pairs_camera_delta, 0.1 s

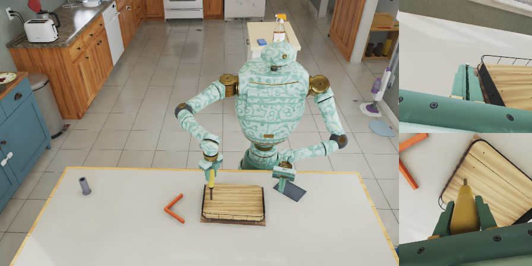R 56 210 1551, 3 80 60, 75 -41 51, 34. L 402 280 1583, -31 74 -60, -94 -17 28, 2. Base. Camera 1305, -4 -80 -60

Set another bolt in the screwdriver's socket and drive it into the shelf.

R: position x=+0 y=+4 z=+4 rotation rx=+0.5 ry=+0.1 rz=-0.2 grip=-34 | L: position x=-6 y=-2 z=-3 rotation rx=-8.3 ry=-1.3 rz=+3.1 grip=+1 | base forward=+0 left=+0 turn_left=+0.0
